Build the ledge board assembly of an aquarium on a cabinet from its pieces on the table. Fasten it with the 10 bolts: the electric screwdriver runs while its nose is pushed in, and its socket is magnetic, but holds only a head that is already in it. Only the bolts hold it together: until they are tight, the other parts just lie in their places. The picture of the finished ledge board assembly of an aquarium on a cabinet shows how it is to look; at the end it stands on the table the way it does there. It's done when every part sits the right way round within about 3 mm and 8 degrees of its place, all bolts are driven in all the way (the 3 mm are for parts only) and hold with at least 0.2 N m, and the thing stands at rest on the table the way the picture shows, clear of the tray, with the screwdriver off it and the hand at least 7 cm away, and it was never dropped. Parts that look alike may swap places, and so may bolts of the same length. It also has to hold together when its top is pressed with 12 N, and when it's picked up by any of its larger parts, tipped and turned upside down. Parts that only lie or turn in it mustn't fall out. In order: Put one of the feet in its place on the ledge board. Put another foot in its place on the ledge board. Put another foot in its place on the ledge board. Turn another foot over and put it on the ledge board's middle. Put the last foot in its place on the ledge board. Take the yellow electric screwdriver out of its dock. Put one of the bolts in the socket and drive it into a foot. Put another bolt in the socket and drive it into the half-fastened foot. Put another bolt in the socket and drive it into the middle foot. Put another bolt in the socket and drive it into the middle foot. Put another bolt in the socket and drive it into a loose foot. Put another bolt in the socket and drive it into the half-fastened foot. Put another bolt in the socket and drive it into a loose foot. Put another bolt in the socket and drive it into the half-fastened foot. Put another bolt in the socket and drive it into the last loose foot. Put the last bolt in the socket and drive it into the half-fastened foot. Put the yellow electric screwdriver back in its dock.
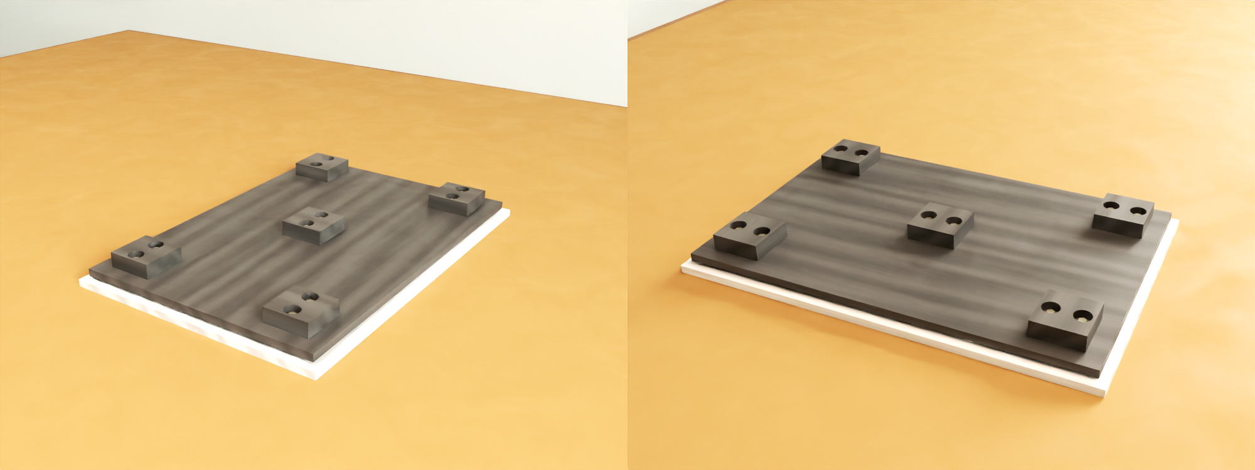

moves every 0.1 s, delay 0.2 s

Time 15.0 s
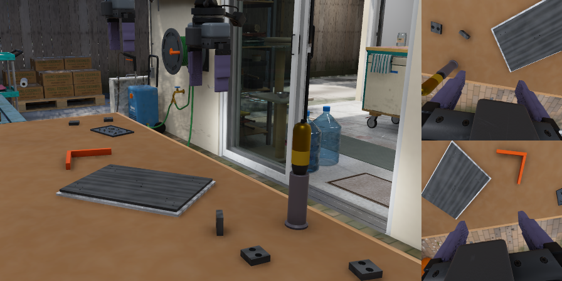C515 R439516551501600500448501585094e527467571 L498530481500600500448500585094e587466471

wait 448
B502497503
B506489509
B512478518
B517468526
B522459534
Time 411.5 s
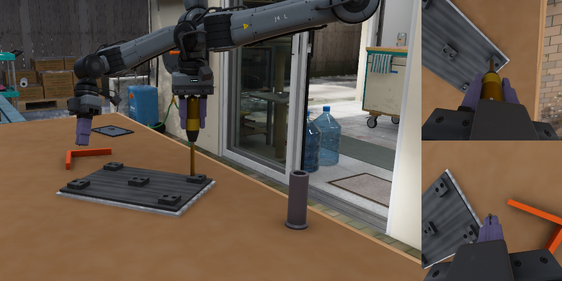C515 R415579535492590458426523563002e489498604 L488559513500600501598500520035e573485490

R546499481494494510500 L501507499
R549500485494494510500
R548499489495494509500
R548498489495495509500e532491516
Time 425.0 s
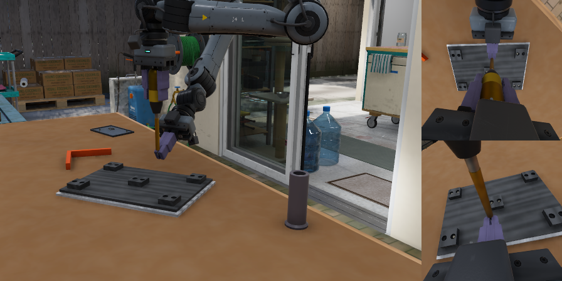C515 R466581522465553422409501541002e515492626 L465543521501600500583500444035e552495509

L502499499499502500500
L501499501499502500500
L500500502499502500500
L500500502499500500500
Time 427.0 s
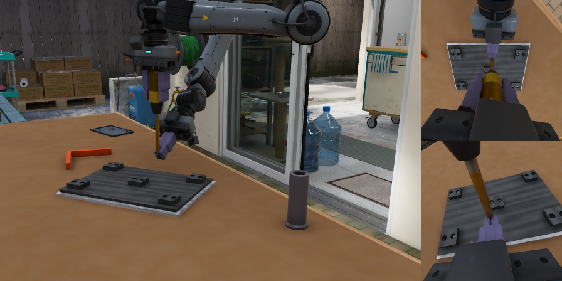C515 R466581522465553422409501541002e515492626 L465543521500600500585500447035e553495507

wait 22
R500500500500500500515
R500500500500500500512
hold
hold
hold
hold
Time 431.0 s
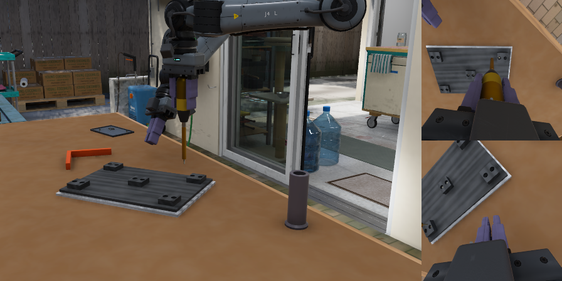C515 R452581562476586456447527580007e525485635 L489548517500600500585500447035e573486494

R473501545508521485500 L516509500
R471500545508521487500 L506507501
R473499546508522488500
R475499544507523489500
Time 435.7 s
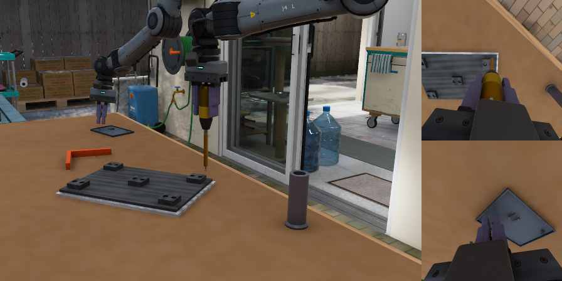C515 R394592662490597478599513511007e461497623 L496552516500600500585500447035e576481482

hold
hold
hold
hold
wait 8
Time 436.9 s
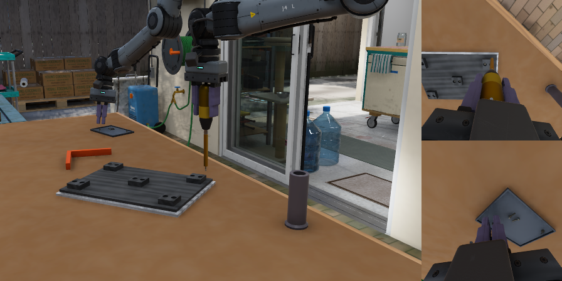C515 R394592662490597478599513511007e461497623 L496552516500600500585500447035e576481482

hold
hold
hold
hold
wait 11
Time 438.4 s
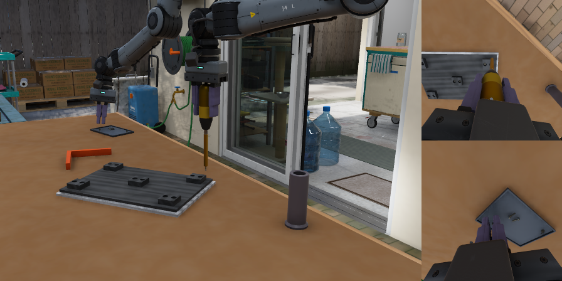C515 R394592662490597478599513511007e461497623 L496552516500600500585500447035e576481482

hold
hold
hold
hold
hold
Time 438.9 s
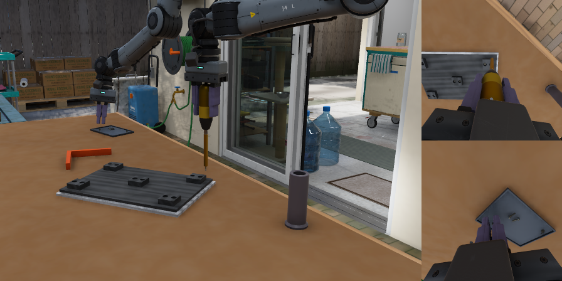C515 R394592662490597478599513511007e461497623 L496552516500600500585500447035e576481482

hold
R500500497 L498500498
R500501492 L495502493
R501502487 L494503489
R501503482 L493502487
R502504481 L494503488
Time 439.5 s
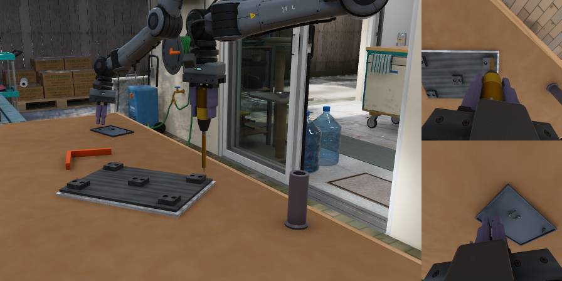C515 R394592659490597478599513511007e462497621 L494553514500600500585500447035e577482487

R502504485 L497505493
R502505491 L500504498
R501505496 L501502499
R500505499 L500501500
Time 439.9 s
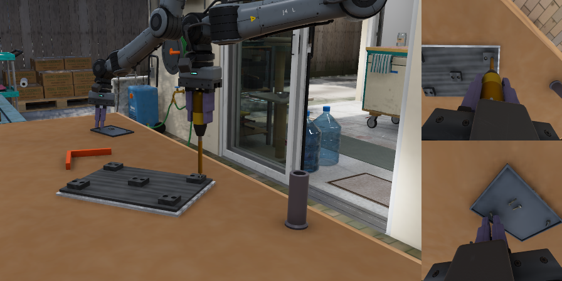C515 R395594652490597478599513511007e465498617 L493555510500600500585500447035e577483489

L499500501
R499501501 L499500501
R499501500 L498501499
hold
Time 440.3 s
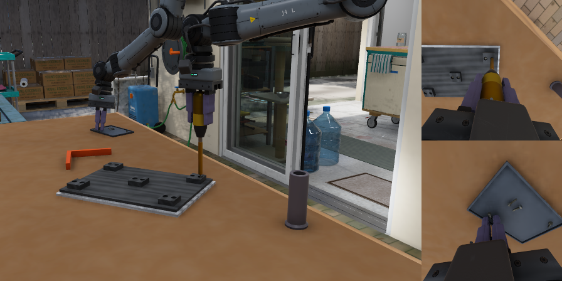C515 R395595652490597478599513511007e464498618 L493555511500600500585500447035e576483488

R499501500 L501499499
hold
R500502500 L502499499
L502500501
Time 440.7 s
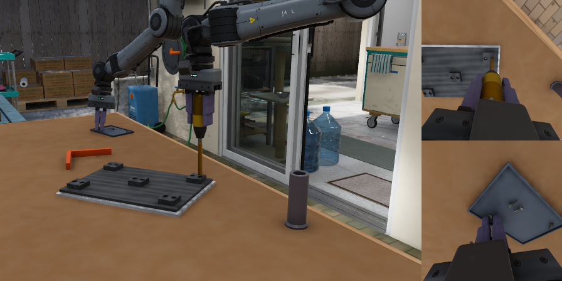C515 R395596652490597478599513511008e464498618 L493556510500600500585500447035e576483489

L500499502
L498499501
L498500500
L498500498
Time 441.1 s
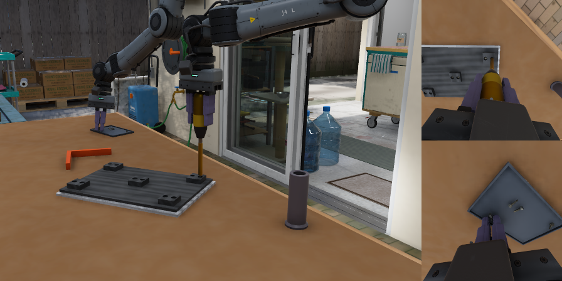C515 R395596652490597477599513511008e464498618 L493556511500600500585500447035e576483487

L500499498
R500502500 L501499498
L501500500
L500500501
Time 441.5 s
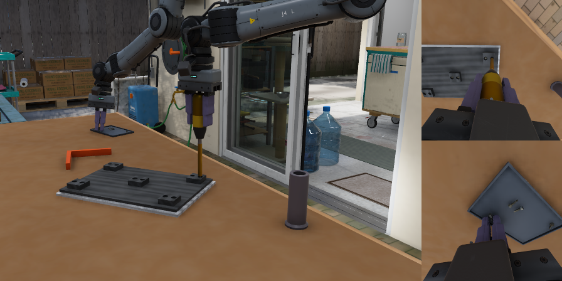C515 R395596652490597477599513511008e464498618 L493556510500600500585500447035e576483489

hold
hold
hold
R500502500500500500492
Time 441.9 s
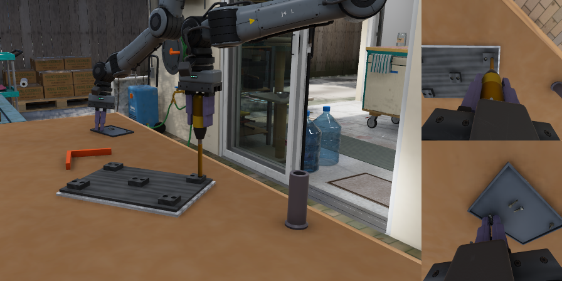C515 R395596652490597477599513511008e464498618 L493556510500600500585500447035e576483487

hold
hold
hold
hold
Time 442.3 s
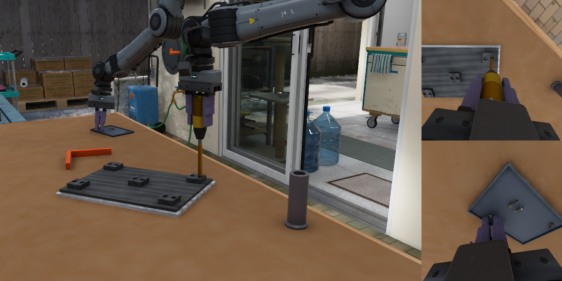C515 R395596652491597477599512511001e464498618 L493556511500600500585500447035e576483488

hold
hold
hold
hold
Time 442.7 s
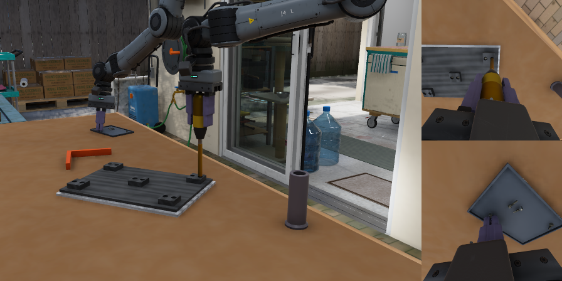C515 R395596652490597478599512511002e464498618 L493556510500600500585500447035e576483488

hold
hold
hold
hold
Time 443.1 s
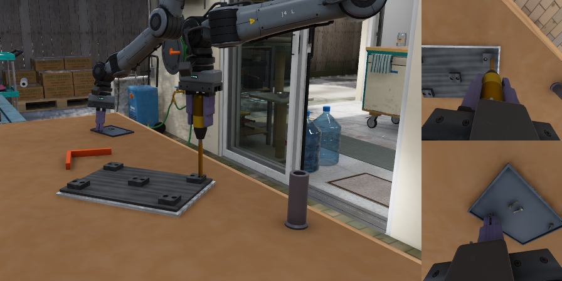C515 R395596652490597478599512511002e464498618 L493556510500600500584500446035e576483487

hold
hold
hold
hold
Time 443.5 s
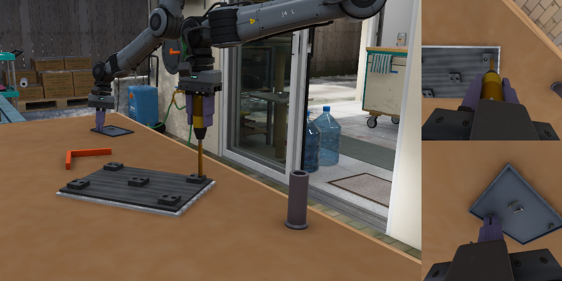C515 R395596652490597478599512511002e464498618 L493556511500600499585500447035e576483486

hold
L500499498
hold
hold
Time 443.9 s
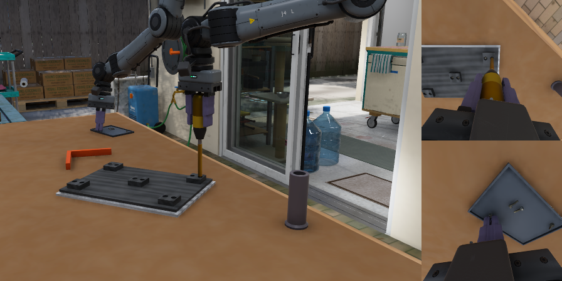C515 R395596652490597478599513511002e464498618 L493556511500600499585500447035e576483487

L501501502
L500499498
hold
hold
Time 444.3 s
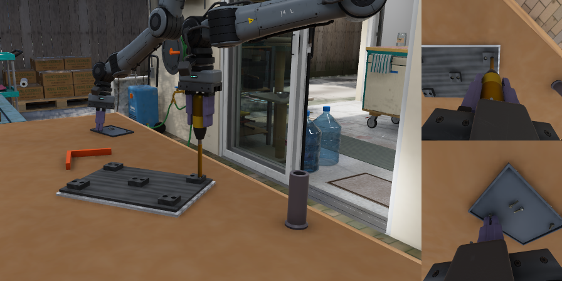C515 R395596652490597478599513511002e464498618 L493556511500600500585500448035e576483489

hold
hold
hold
R502499500
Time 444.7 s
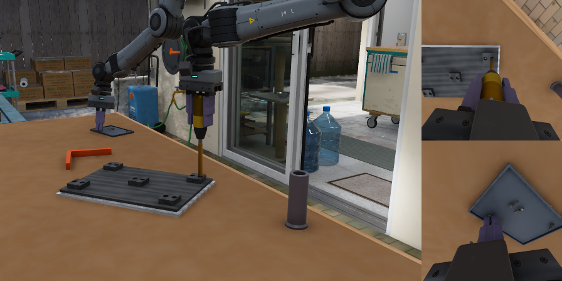C515 R395596652490597478599513511002e464498618 L493556510500600500585500447035e576483489

R502491499 L500501499
R501479500501496501500 L501503502
R500467498502488502500 L499503498
R500466490503481503500 L500503501
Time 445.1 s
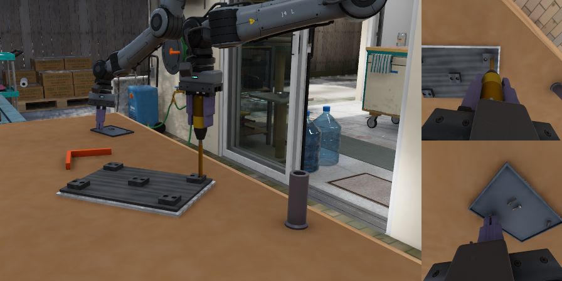C515 R395589652490597478598514516002e466498616 L493557510500600500584500446035e575483485

R500477475504476505500 L500504500
R499489459504473505500 L501505500
R500495454505471505500 L501505500
R499497452504471506500e522501499 L501505500
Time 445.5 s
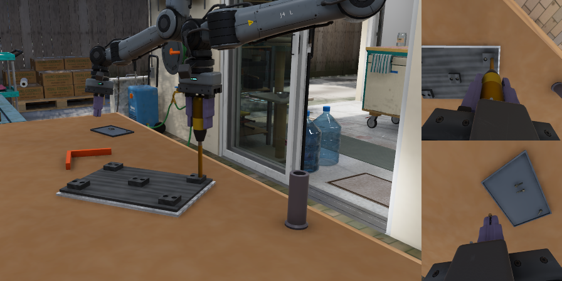C515 R395580639491598481584518552002e473499610 L493558510500600500584500446035e575483484

R499498451502473506500
R498499450501473506500 L501505500
R499500449501472507500 L501505500
R500501450501472507500 L501505500
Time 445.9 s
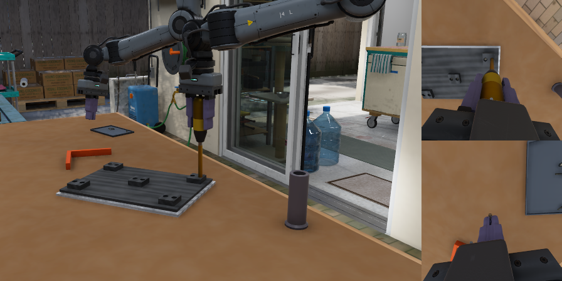C515 R394579620490598482557521580002e482499610 L493558511500600500584500446035e575483484

R501502449500473507500 L501506500
R500501447499473508500
R499500447498473509500
R498499448498473510500
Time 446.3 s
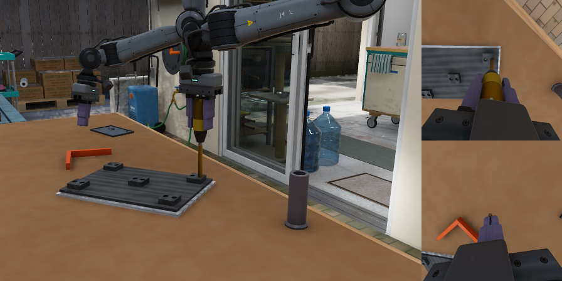C515 R394580596487597478516524596002e485499612 L493558510500600500585500447034e575483485

R497498447497473510500
R500499449497473511500
R504499450496473512500
R514499457495474513500
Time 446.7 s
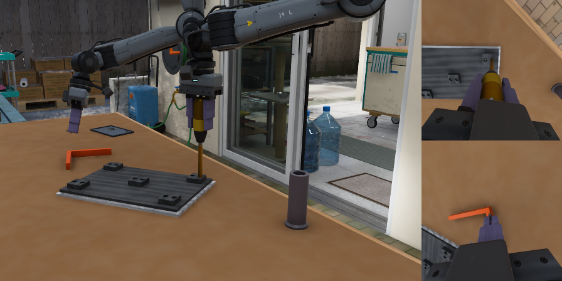C515 R393580572483593468471526592002e482499615 L493559510500600500584500446035e575483484

R528498465494475515500
R541498473494476517500
R546498472493477518500
R546499472494479518500 L502505501
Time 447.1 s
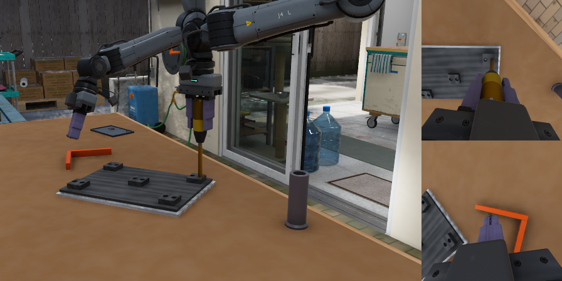C515 R404579555478586454433521571002e489499621 L493559510500600501585500447035e575483485

R544499473495481516500 L500506499
R543499476496484513500 L500505500
R541498475496487510500 L501506498
R543498475497491507500 L502505500
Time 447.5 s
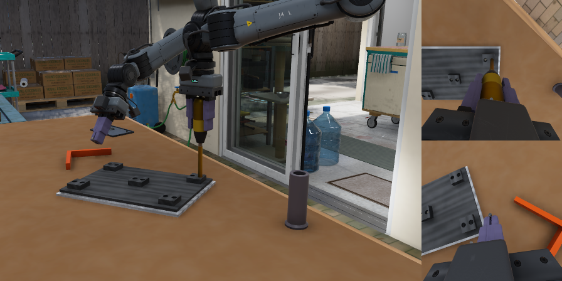C515 R426578542474575439410505544002e499497629 L493559511500600500585500448035e575483486

R544498475498496504500 L501505499
R545499476500498502500
R544499477
R545501477 L501506499
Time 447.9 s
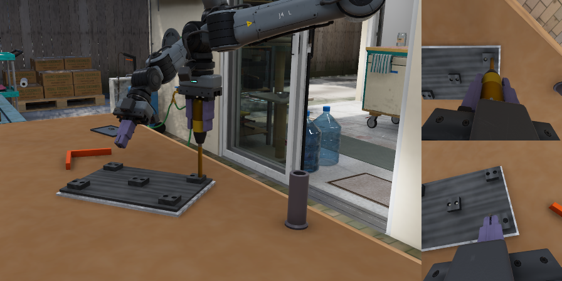C515 R443577531474572436407501538002e509494627 L493559511500600500586500448035e575483484

R545502476
R542506476
R533516483
R521523489
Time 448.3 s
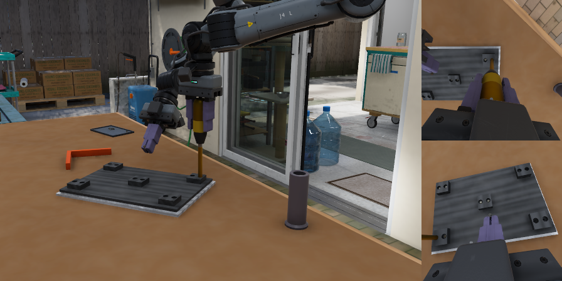C515 R462579521474572436407501538002e518491622 L493559511500600500585501448035e574483483

R510523497
R503518499
R500513503
R498507500
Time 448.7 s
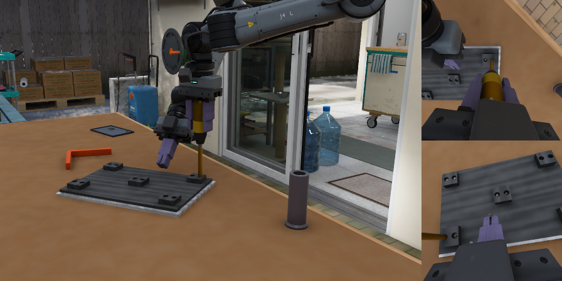C515 R468588518474572436407501538002e516492617 L493559511499600499585500448035e574483480

R500505501
R500502498
R500503500
R500502499 L501506500
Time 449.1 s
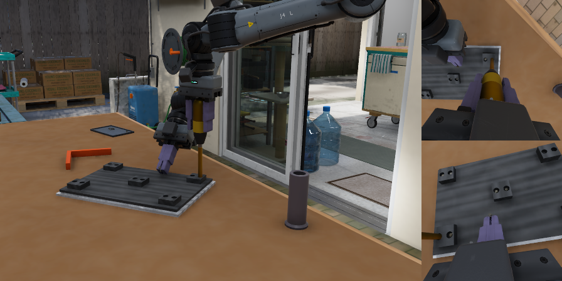C515 R468590517474572436407501538002e515493616 L492559510500600501584501446035e573483480

R501503500 L502505500
L502505500
R501502501
hold
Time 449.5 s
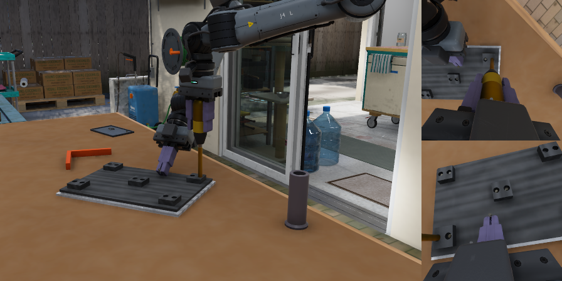C515 R468591517474572436408501538002e514493615 L493559511499600500584501446035e574482480

hold
hold
hold
hold
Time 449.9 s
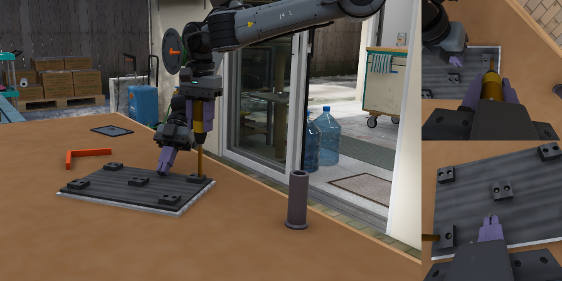C515 R468591517474572436407501538002e514493615 L493559510499600500584501446035e574483482

hold
L502506502
L501505497
L502505500
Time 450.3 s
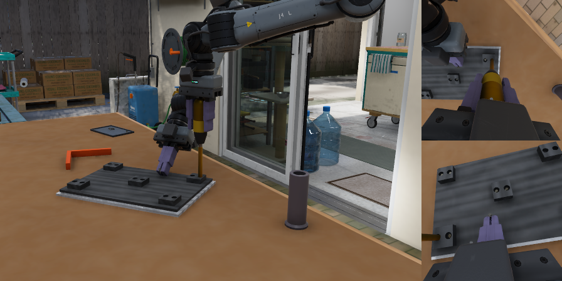C515 R468591517474572436407501538002e514493615 L493559510500600500584500446035e574483483

hold
hold
hold
hold
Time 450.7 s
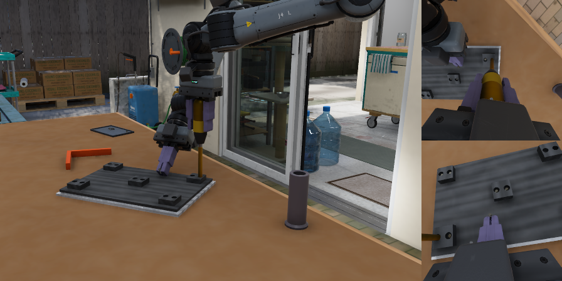C515 R468591517474572436407501538002e514493615 L493559510500600501584501446035e575483485

hold
hold
hold
L502504502
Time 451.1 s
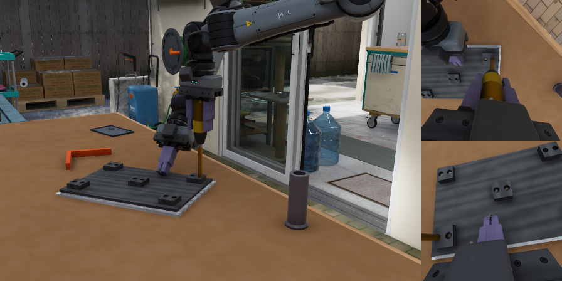C515 R468591517474572436407501538002e514493615 L493559510499600500585501448035e574483483

L501501500
L501496503
L500494500
L501489502
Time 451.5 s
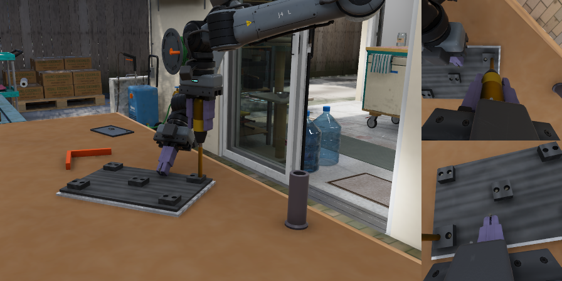C515 R468591517474572436407501538002e514493615 L493558511500600500585500448035e575483486

L500481499
R500500501 L501472502
R500493501499500500500 L499461499500500500500
R500485501497500501500 L498455502501498500500
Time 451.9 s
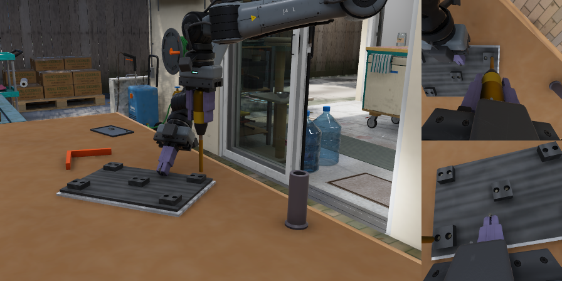C515 R468591517474572436407501538002e514493615 L493548510500600500585500447035e578482494

R500482502492500503500 L493456505500493500500
R500482502487500505500 L486463505499489499500
R500482502485500506500 L479478507500485499500
R502481504484500507500 L475493509500482500500
